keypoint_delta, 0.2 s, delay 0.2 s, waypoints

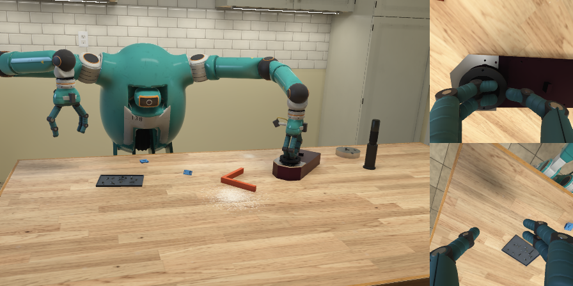R -483 375 1386, 0 100 0, 69 0 73, 74, tips 0 -46 146, 12 45 147, -12 44 147. L 302 463 1460, 2 100 5, 52 -5 86, 12, tips 0 15 129, 12 -14 131, -12 -13 130. Base. Camera 527, 1 28 96, 100 -4 0

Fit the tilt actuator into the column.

R500499501498500496503500503t500499500i500500500m500500500 L496502500502500490514500510t500494495i500506497m500505498 B500500500
